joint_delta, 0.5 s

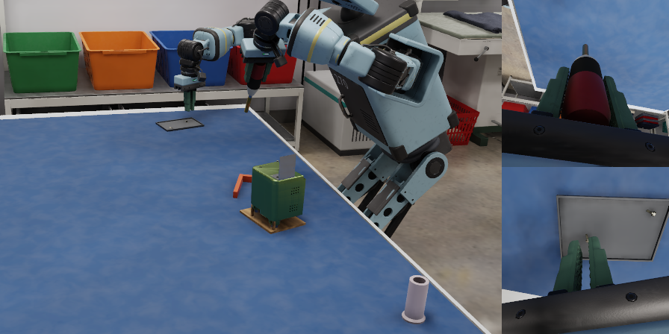R joints 111 50 -87 87 -95 85 97, 568 -330 64, 0 0 -100, 87 49 0, 10. L joints 137 55 -85 92 -57 89 -47, 519 244 326, 0 -49 -87, 100 0 0, 37. Torso joints 365. Base. Camera 1120 2019 807, -30 -88 -37, -95 30 5

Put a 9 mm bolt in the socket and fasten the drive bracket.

R485497497488492484492501 L492496500513495485510463
